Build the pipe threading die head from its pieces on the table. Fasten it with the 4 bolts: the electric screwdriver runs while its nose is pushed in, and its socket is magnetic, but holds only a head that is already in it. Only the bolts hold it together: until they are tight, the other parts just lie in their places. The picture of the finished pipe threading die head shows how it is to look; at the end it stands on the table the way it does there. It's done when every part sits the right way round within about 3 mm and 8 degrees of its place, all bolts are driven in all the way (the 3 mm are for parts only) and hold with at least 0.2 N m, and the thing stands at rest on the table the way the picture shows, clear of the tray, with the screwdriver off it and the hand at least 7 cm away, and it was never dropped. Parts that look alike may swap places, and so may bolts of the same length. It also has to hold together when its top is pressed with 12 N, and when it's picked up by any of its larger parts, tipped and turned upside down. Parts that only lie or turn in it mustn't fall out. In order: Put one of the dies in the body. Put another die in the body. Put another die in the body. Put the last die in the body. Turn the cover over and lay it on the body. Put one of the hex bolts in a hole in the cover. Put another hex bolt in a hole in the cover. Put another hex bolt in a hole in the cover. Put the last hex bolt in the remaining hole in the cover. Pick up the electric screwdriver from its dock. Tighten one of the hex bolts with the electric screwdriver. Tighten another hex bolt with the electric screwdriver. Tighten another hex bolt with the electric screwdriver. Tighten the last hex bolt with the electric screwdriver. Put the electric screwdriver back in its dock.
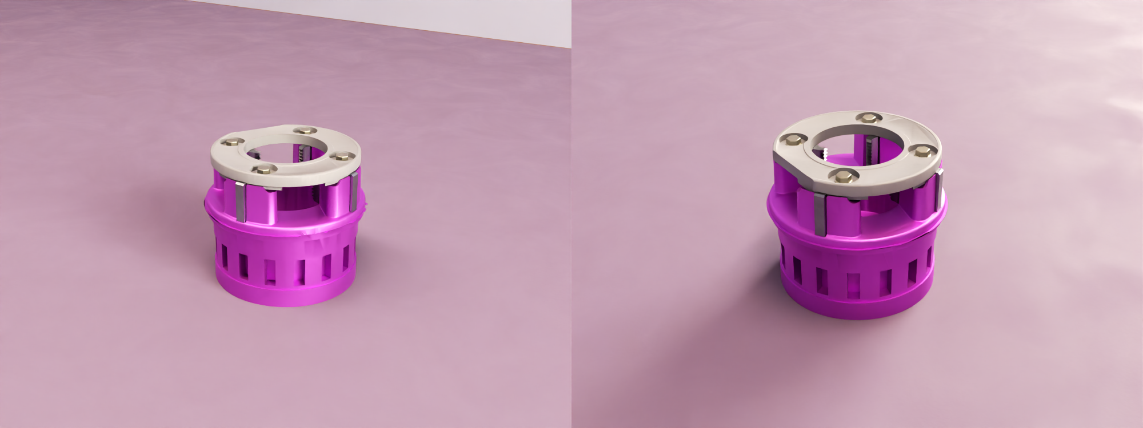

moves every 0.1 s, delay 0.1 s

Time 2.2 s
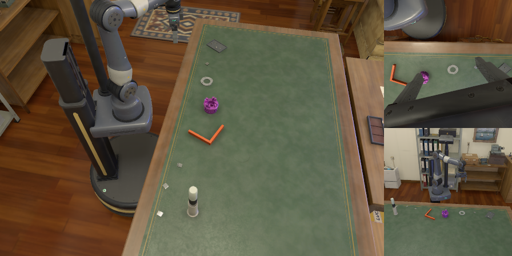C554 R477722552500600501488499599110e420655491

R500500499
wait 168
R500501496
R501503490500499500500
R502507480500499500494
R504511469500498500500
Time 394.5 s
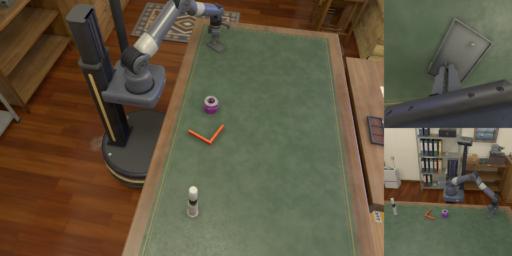C554 R536802639500600500500500400006e484699589

R498481481502506505500
R497482468503509509500
R495485459503512512500
R493488454504514513500
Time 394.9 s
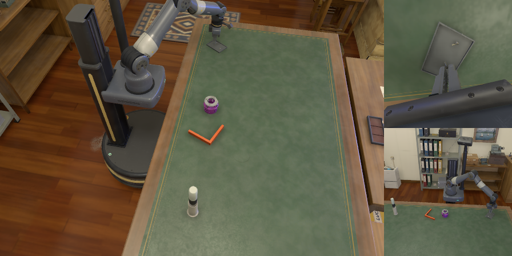C554 R536795632492600503493502400006e484693583

R491489454505516513500
R491489456506516512500
R494489457506516512500
R496488457507517512500
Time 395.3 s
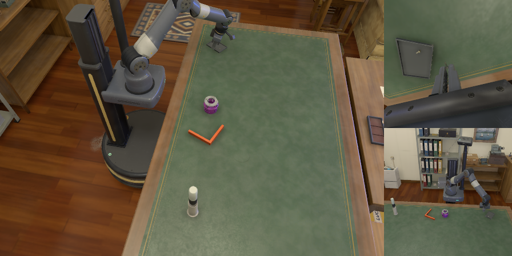C554 R532790612476596515469507405006e486685569

R496489455507519512500
R496489454508520511500
R495489454509520510500
R496488455510521509500
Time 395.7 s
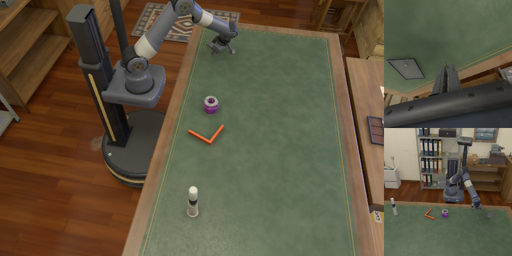C554 R531786593466588533443509419006e488680554

R497488457510521509500
R498488457510522509500
R498490458510522508500
R499491456511524507500
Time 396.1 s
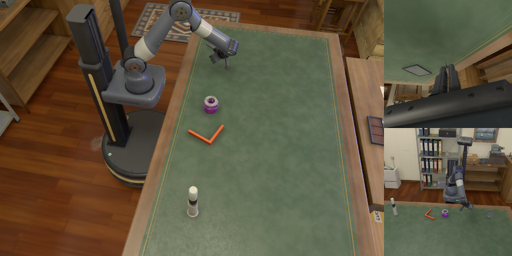C554 R530781574470577557418510443006e486677538

R499491456512524506500
R500491456512524505500
R500493455512525505500
R501495455513525504500
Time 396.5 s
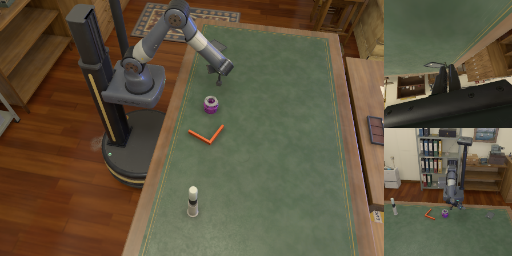C554 R530777554489562577403509478006e483675522

R501497456513524503500
R502498455512524502500
R503497454512524501500
R502497459511521501500
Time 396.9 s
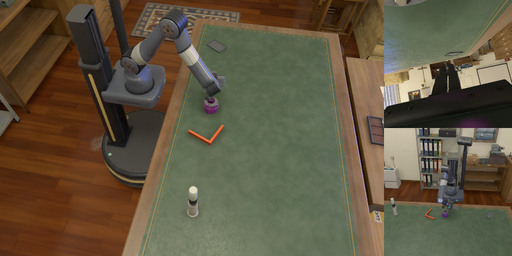C554 R530775534518546587402505517006e480677506

R502499466509518500500
R502501469508517499500
R502503462509519499500
R502505457509521499500
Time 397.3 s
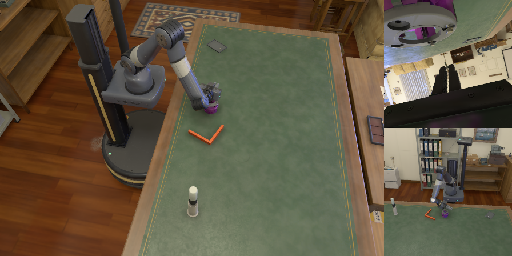C554 R532775518543533584411500546006e476680495

R501506459508519498500
R499508468506514498500
R499511482503508498500
R499510495501503499500
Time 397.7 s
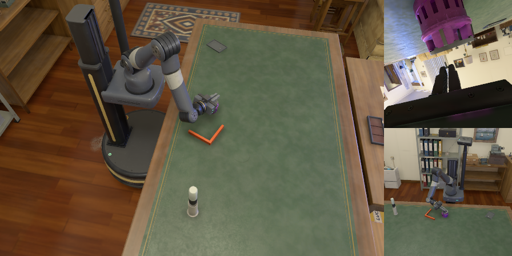C554 R532778501565522573426495568006e472686483

hold
hold
hold
hold
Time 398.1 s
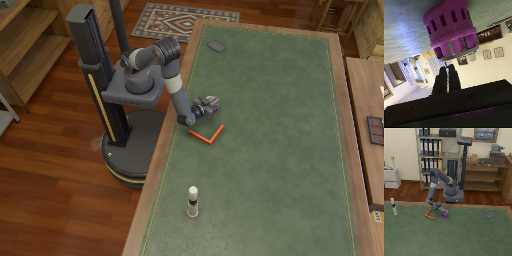C554 R532780499567521571428495570006e473689481

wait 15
R500502501
R499504501
R499504501
R499504501
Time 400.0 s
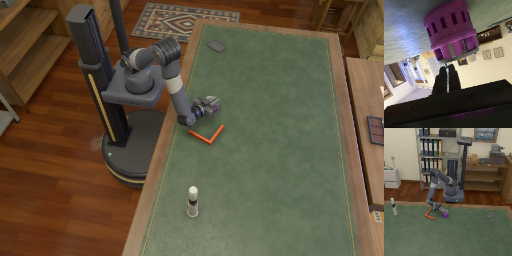C554 R532781500567521571428495569006e473689481

R500503501
R500502500
hold
R500500500
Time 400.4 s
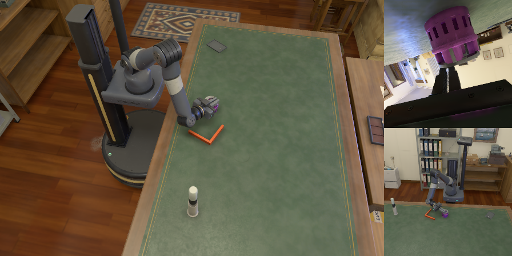C554 R532783500567521571428495569006e474690480

R500500501
hold
R499501501
R498501500
hold
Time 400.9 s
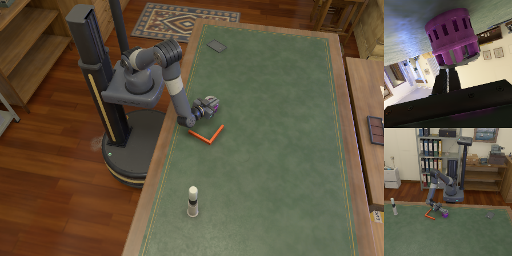C554 R532783500567521571428495570006e474691480

R499499499
R500499499
R501500500
hold
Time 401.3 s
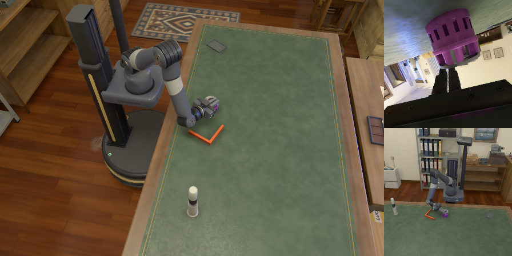C554 R532783500567521571428495569006e474691480

R501501501
R500501501
R499500502
R498500501
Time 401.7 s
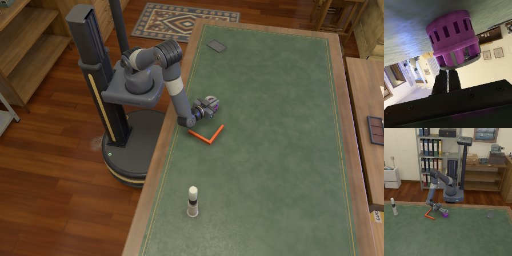C554 R532784500567521571428495569006e474691480

R498500500
R498500499
R499500498
R500501499
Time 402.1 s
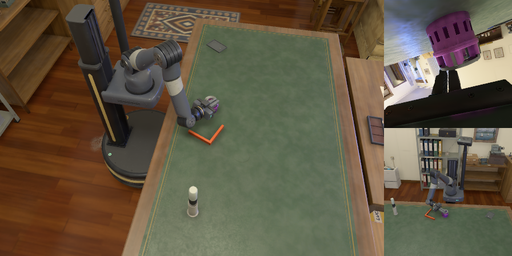C554 R531784500567521571428495570006e474691479

R500501501
hold
hold
hold
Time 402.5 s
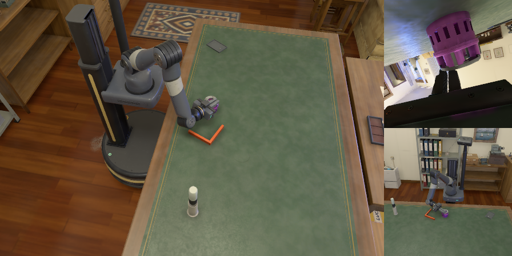C554 R532784500567520571428495570006e474692479

hold
hold
hold
hold
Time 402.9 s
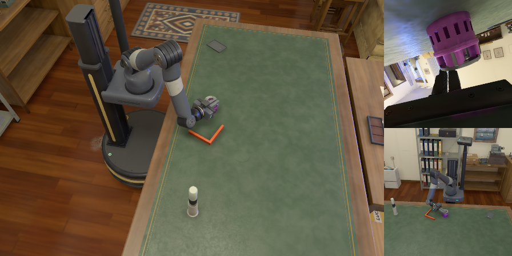C554 R532784500567520571428495570006e474692479

hold
hold
hold
hold
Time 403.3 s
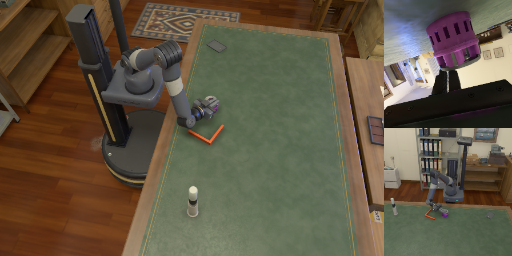C554 R532784500567520571428495570006e474692479

hold
hold
hold
hold
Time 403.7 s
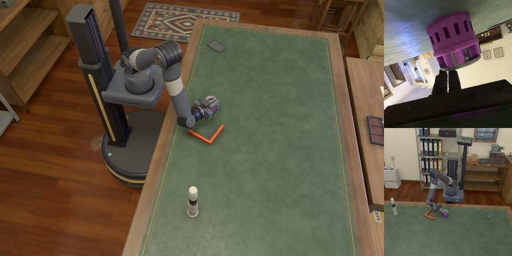C554 R532784500567520571428495570006e474692479

hold
hold
hold
hold
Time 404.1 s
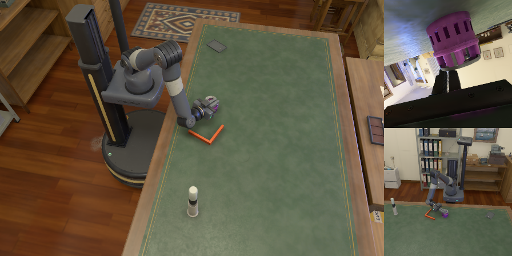C554 R532784500567520571428495570006e474692479

hold
hold
hold
hold
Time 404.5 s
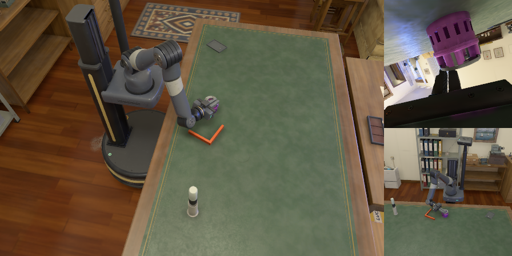C554 R532784500567520571428495570006e474692479

hold
hold
hold
hold
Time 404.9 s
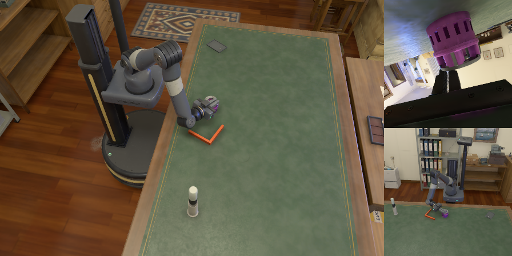C554 R532784500567520571428495570006e474692479

hold
hold
hold
hold
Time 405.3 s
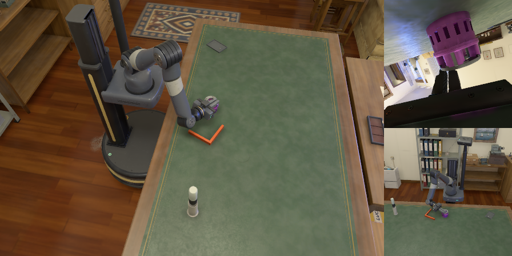C554 R532784500567520571428495570006e474692479

hold
hold
hold
hold
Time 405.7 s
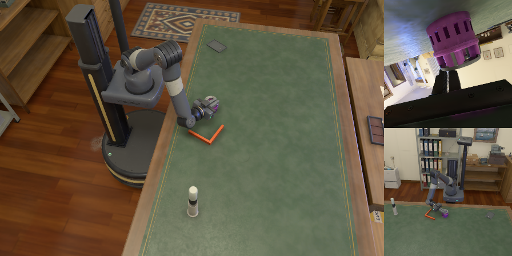C554 R532784500567520571428495570006e474692479

hold
hold
R500501501500499500514
R500501501500499500507
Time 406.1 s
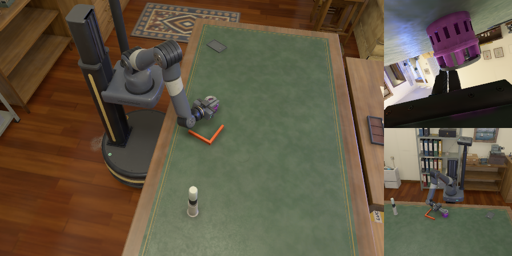C554 R532784500567520571428495569006e474692479

hold
R499501501
R499500501
R499495501
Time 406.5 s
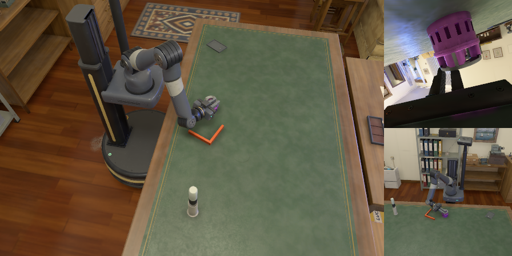C554 R532784500567520571428495569013e475692479

R499488503500500502500
R499485513504497509500
R499486523508494518500
R501491530509493524500
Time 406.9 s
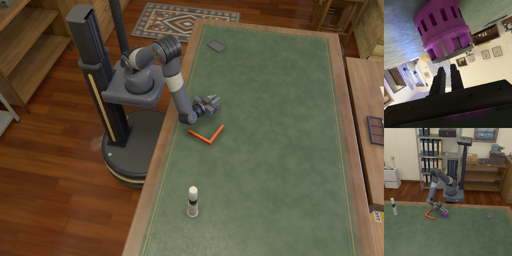C554 R532779503563523574427485566013e474688482

R502496532509493527500
R502497534507493529500
R501496535505494529500
R501497536503495530500
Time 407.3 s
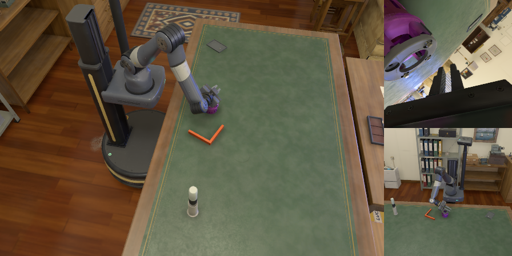C554 R533777518542536584435448555013e477682493

R501498536501496530500
R501498535498497530500
R499500534495498531500
R499502535493499530500
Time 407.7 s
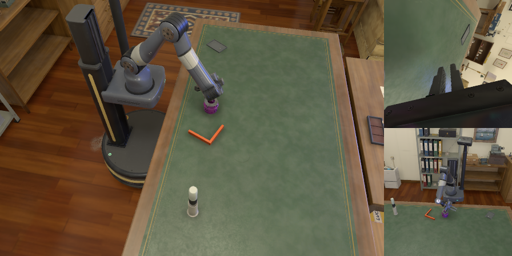C554 R533776534517549585462424552013e481678505

R498503536491501529503
R499505537488503529500
R499505536486504526496
R500505536484506524500
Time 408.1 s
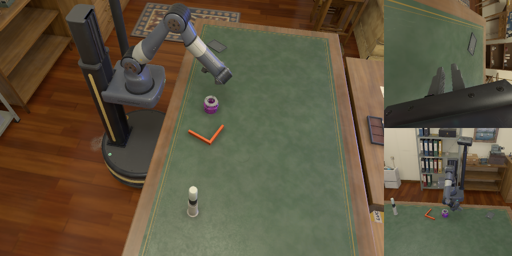C554 R533778550493564576498423564016e484677518

R502505535483508522500
R503507535481510521500
R504508535480511519500
R505508535480513516500
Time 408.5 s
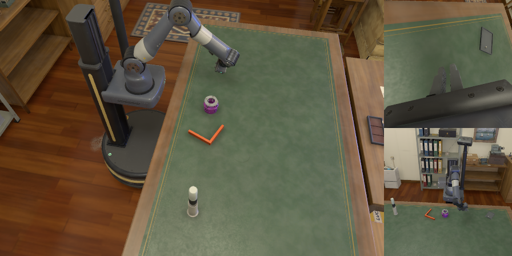C554 R534781566478578559529448580011e487677531

R506507534480514512500
R506508534479516510500
R506508535479518508500
R506509535480519505500
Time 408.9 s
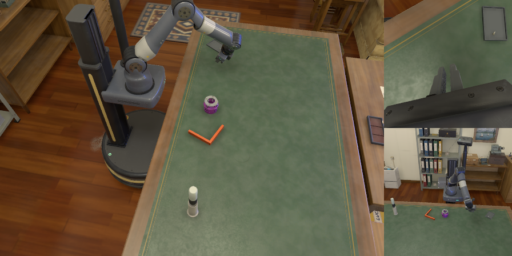C554 R537785581473588538554481582011e489680545

R506509537481520502500
R506507537482522500500
R507505536483523498500
R507506535485524496500
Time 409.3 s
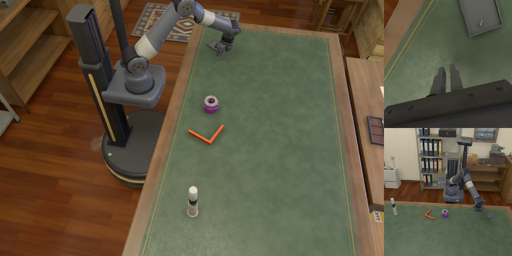C554 R541789597478596520577505563011e490684558

R507507535486525495500
R507507534488525493500
R507507535490526491503
R505510532493524491500
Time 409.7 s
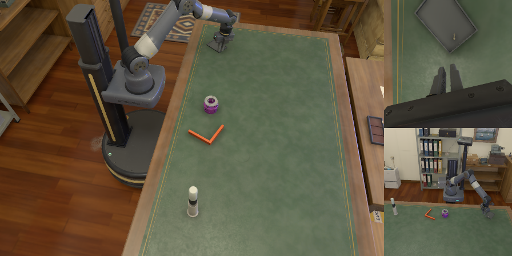C554 R544793613491599505595508529011e489689571

R504513528495520492500
R503514516498512495496
R500513506
R499507500
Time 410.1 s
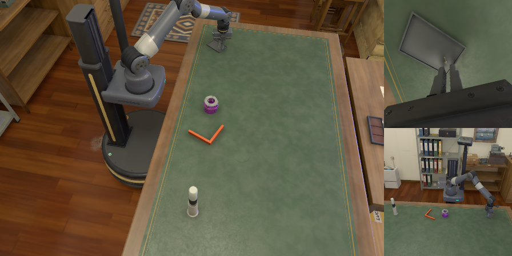C554 R546798623500600500600500505010e488694580

R499502499500500500500
hold
hold
hold
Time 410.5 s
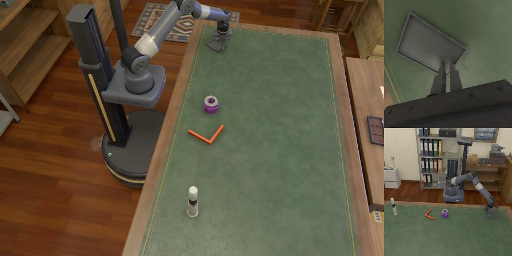C554 R546800623500600500600500505010e489695580

hold
hold
hold
hold
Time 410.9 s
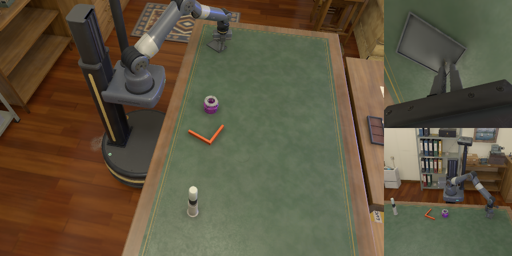C554 R546800623500600500600500505010e488695580

hold
hold
hold
hold
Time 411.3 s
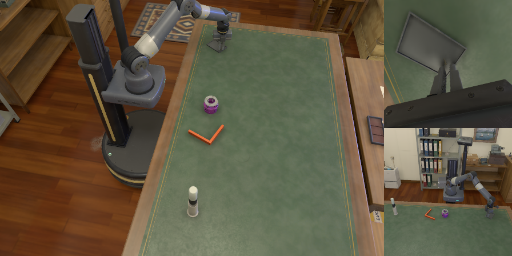C554 R546800623500600500600500505010e488695580

hold
hold
hold
hold
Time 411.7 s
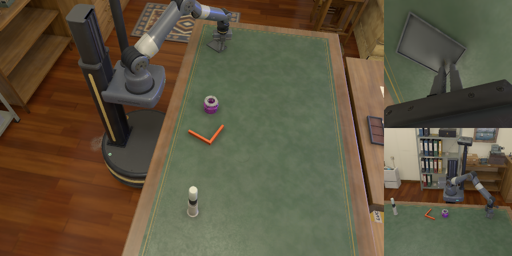C554 R546800623500600500600500505010e488695580

hold
hold
hold
hold
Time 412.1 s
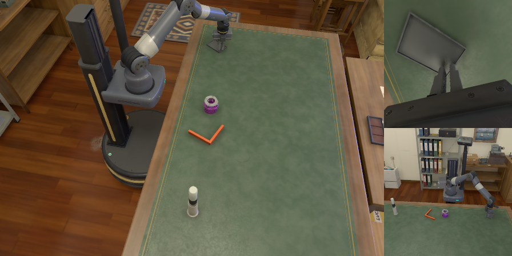C554 R546800623500600500600500505010e488695580

hold
hold
hold
hold
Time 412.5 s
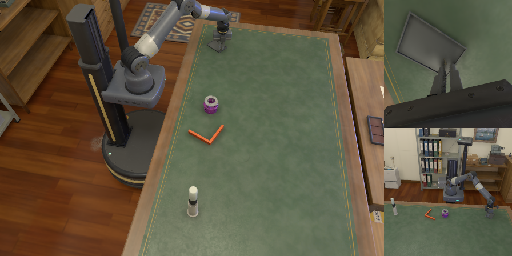C554 R546800623500600500600500505010e488695580

hold
hold
hold
hold
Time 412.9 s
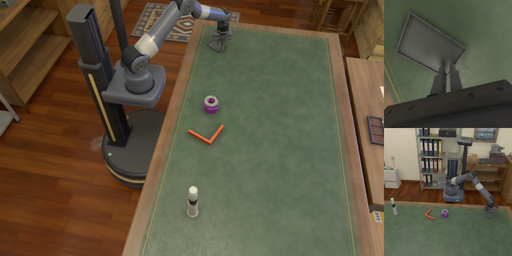C554 R546800623500600500600500505010e488695580

hold
hold
hold
hold
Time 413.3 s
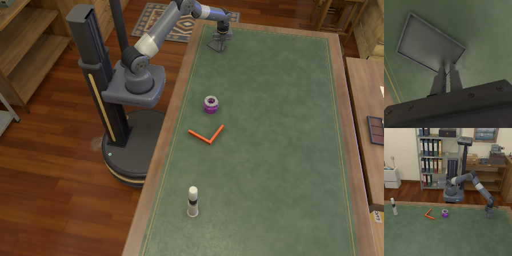C554 R546800623500600500600500505010e488695580

hold
hold
hold
hold
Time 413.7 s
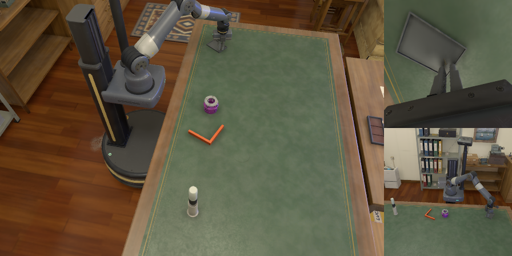C554 R546800623500600500600500505010e488695580

hold
hold
hold
hold
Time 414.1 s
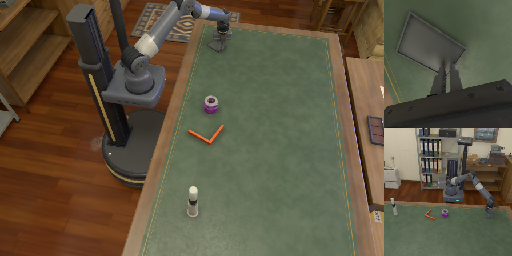C554 R546800623500600500600500505010e488695580

hold
hold
hold
R499500501
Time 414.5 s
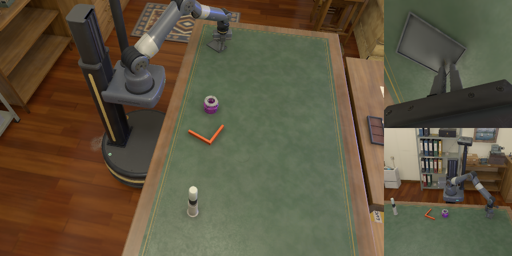C554 R546800623500600500600500505010e488695580

R499500503
R498499505
R498499505
R498500505
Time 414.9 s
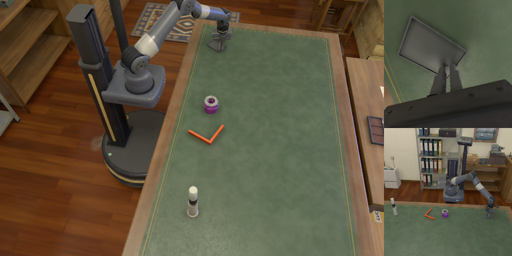C554 R546800625500600500600500505010e488696581

R499500505
R499500504
R498502503
R498503501
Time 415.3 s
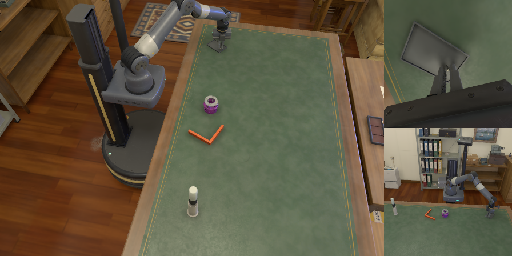C554 R545800627500600500600500505010e488697582

R499504500
R500504499
R500503499
R499499499
